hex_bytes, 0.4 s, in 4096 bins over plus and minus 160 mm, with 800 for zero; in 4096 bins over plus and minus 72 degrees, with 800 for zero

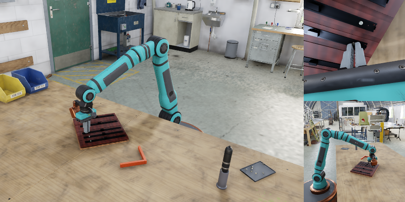R -331 821 1313, -2 100 -3, -60 -3 -80, 6. Base. Camera 858, 2 43 90, 100 -5 0

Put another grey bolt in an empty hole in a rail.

8147C380A7F67DCC8BF36800800800
